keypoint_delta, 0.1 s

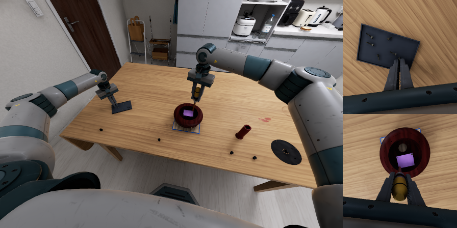R 150 482 512, -1 100 0, -85 0 53, 29. L -434 650 608, 1 100 0, -70 1 -71, 4. Base. Camera 1425, 0 78 63, 100 0 0

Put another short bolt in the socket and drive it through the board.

R500499500492501505508501495 L502500498496499497502499504 B500500500
